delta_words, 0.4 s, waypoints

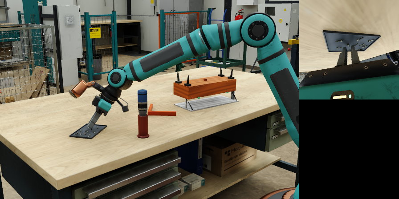R -248 476 1370, -56 82 -8, 13 0 -99, 13. Camera 505, 0 26 96, 100 2 0

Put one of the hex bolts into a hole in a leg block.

R down 9 tipaway 0
